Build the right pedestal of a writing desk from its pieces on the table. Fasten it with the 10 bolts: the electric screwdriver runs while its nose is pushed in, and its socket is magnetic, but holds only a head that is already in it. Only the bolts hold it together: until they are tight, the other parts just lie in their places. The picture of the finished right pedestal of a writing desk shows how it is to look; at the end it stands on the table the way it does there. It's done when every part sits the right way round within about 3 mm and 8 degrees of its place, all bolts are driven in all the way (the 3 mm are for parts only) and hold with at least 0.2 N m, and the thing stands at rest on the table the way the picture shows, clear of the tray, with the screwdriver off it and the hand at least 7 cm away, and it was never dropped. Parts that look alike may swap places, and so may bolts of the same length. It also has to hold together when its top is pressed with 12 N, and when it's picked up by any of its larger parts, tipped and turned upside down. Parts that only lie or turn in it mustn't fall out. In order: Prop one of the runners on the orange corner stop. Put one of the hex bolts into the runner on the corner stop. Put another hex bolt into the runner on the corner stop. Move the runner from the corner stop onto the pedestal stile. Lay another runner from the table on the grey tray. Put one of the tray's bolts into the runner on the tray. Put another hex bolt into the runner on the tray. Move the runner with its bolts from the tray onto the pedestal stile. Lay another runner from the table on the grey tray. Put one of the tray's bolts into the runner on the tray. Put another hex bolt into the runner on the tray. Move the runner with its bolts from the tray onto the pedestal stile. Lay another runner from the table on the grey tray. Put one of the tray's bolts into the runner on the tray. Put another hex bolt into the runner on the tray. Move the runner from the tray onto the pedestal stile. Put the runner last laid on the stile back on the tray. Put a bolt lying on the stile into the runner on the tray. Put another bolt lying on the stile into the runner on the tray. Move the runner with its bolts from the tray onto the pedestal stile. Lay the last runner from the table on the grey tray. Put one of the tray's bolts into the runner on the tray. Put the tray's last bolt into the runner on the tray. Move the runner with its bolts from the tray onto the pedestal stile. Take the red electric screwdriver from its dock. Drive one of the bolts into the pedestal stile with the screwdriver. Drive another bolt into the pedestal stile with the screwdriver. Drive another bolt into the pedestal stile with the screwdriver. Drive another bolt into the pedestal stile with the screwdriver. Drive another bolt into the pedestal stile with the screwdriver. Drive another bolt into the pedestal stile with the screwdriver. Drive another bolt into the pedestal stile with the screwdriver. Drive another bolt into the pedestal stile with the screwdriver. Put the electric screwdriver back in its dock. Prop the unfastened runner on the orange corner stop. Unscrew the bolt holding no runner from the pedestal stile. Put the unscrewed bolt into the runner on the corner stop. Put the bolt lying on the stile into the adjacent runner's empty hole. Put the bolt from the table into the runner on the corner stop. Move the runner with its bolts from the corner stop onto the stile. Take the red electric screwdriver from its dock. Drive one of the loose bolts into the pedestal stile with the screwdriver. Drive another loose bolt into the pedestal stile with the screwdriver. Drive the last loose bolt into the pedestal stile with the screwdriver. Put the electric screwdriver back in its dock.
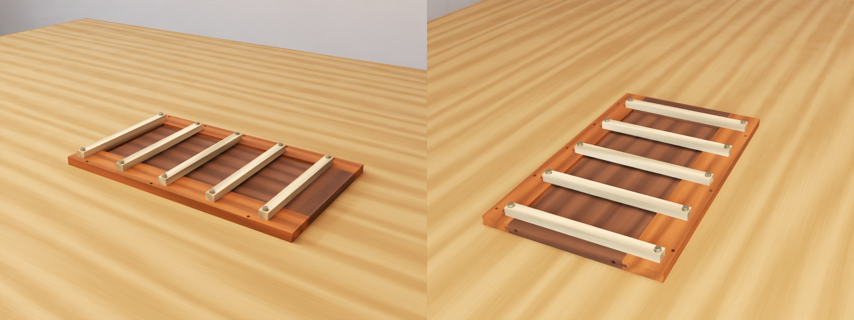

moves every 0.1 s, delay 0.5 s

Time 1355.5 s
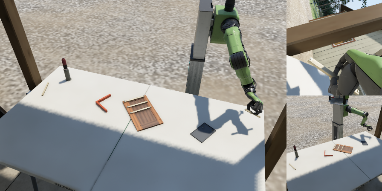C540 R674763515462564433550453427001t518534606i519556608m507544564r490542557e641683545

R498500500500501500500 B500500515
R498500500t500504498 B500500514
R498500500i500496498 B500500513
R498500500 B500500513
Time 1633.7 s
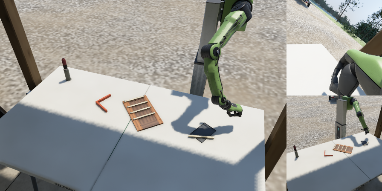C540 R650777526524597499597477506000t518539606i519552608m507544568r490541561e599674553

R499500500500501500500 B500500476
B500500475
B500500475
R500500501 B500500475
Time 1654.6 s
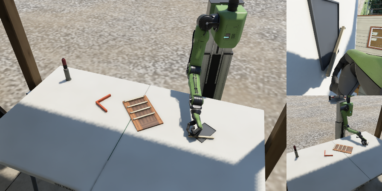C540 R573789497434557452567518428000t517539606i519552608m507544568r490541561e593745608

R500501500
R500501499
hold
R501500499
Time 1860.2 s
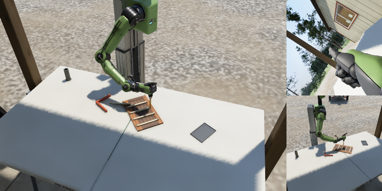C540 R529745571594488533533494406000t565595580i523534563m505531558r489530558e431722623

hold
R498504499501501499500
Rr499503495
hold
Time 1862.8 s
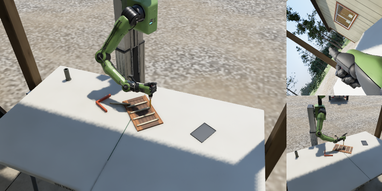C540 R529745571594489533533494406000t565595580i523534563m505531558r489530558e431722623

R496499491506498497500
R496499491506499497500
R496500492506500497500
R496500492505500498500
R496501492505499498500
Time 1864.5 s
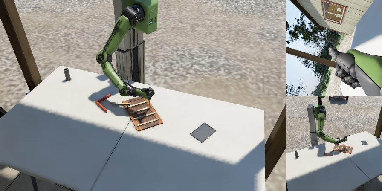C540 R524742559590469531537516408000t565595580i523534563m505531558r488530558e434722617

R498503493505501498500
R498500495504500498500
R499497499501499499500
R500494502499498499500
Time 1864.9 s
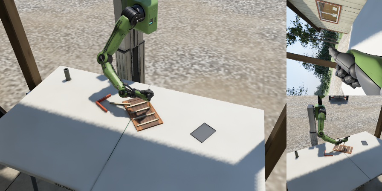C540 R522743555589464528537522410000t565595580i523534563m505531558r488530558e435722616

R501491505498497500500
R501493504
R501497502499499500500
hold
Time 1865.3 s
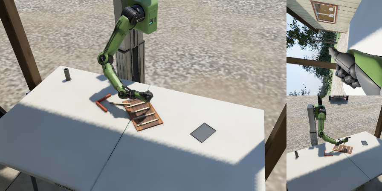C540 R521743553588461526538526411000t565595580i523534563m505531558r488530558e436722615

hold
hold
hold
hold
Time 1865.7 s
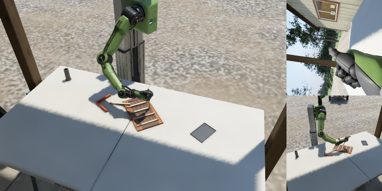C540 R522740554587461530541524412000t565595580i523534563m505531558r488530557e435721615

hold
hold
hold
hold
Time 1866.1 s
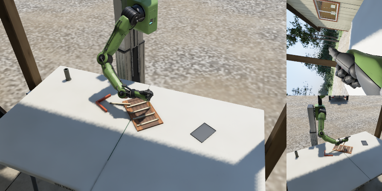C540 R522740554587460530541523412000t565595580i523534563m505531558r488530557e435721615

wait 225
R501495501499498500500
R502487503498496500500
R505482505494495501500
R511481507489497503500
R515484506486500505500
R517490504485503506500
R518497502485507506500
R519503501486509506500
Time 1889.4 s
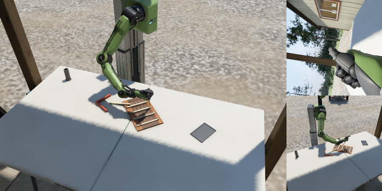C540 R522737555586461534544521413000t565595580i523534563m505531558r488530557e434719613

R517507498489510506500
R513511495493510505500
R509513494497508503500
R505513496499506502500
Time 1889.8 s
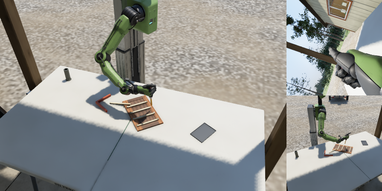C540 R529732557589475539541505409000t565595580i523534563m505531558r488530557e433717612

R502510498500504501500
hold
R500500500
hold
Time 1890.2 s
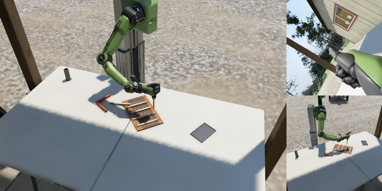C540 R535735556594486530529495405000t565595580i523534563m505531558r488530557e436721614

hold
hold
hold
hold
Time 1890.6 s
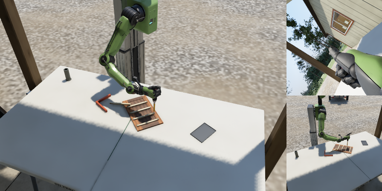C540 R536739554596487524523495403000t565595580i523534563m505531558r488530557e439724617

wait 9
R500501500
R500503499499501500500
R500503499
R500503500
hold
R499501500500500500500
hold
R500501500
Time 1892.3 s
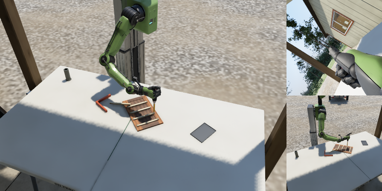C540 R536740554596486523522494403000t565595580i523534563m505531558r488530557e440725617

hold
R500501500
hold
hold
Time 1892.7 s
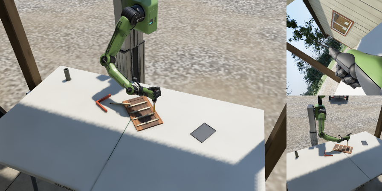C540 R536741554596486523522494403000t565595580i523534563m505531558r488530557e440726617

hold
hold
hold
hold
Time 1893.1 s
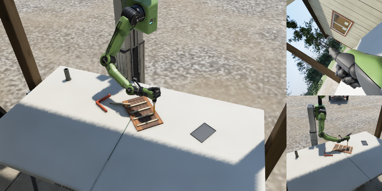C540 R536742554596486522522494403000t565595580i523534563m505531558r488530557e440726617

hold
R500500500499500500500
hold
hold
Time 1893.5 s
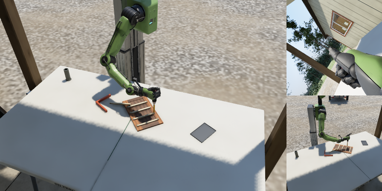C540 R536742554596486522522494403000t565595580i523534563m505531558r488530557e440726617

hold
hold
hold
hold
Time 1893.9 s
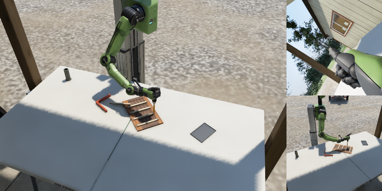C540 R536742554596486522521494403000t565595580i523534563m505531558r488530557e440726617

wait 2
R500501501
R500502502
R500503501
R500504500499500500500
hold
R500504499500501500500
R500504499
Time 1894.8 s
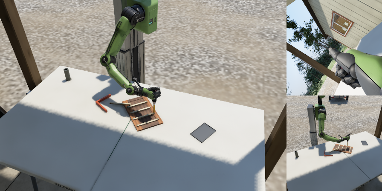C540 R536742554597486522521494402000t565595580i523534563m505531558r488530557e440726618

R500505499
hold
R499505498
R499505498
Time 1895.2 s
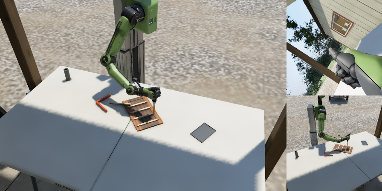C540 R536742554597487522521493402000t565595580i523534563m505531558r489530557e440726618

hold
R499505499501501499500
hold
hold
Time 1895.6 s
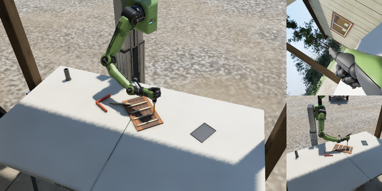C540 R536743554597487521520493402000t565595580i523534563m505531558r489530557e441727618

hold
hold
R499505498
hold
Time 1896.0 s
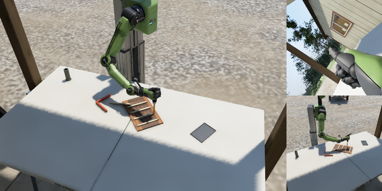C540 R536743554597487521520493402000t565595580i523534563m505531558r489530557e440727618

hold
hold
hold
R498505499
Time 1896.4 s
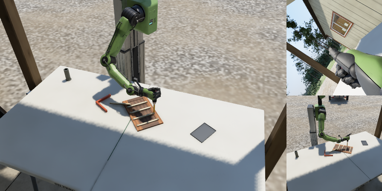C540 R536743554597487521520493402000t565595580i523534563m505531558r489530557e441727618

hold
hold
hold
R499505498
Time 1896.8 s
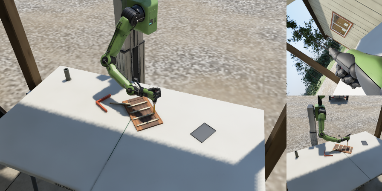C540 R536744554597487521520493402000t565595580i523534563m505531558r489530557e441727618

hold
R499505498500501499500
hold
R498505499
